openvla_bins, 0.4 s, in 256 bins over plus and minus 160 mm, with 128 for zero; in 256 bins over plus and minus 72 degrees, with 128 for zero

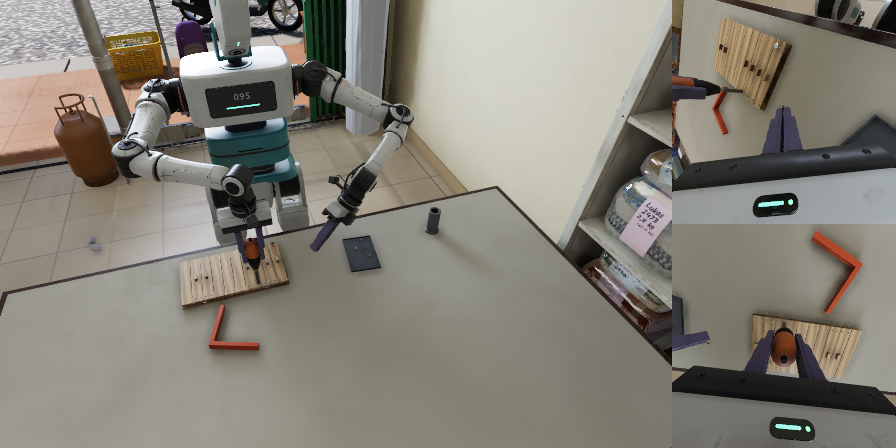R -231 89 1204, 1 75 66, -96 20 -21, 38. L -62 69 1326, -55 76 35, 46 -7 89, 2. Base. Camera 1761, -2 -75 -66

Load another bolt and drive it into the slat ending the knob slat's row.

128 128 128 128 128 128 55 83 134 114 159 70 133 0 128 128 128
